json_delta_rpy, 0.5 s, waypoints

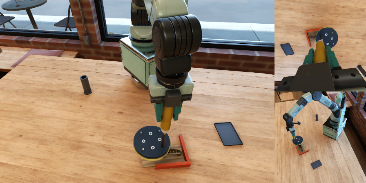R 267 453 293, 0 -1 -100, 87 -49 0, 35. Camera 496 680 667, -39 -63 -67, -83 55 -4

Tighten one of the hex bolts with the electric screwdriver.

{"arm": {"position": {"x": 0.0, "y": 0.0, "z": -4.0}, "grip": 0.00}}
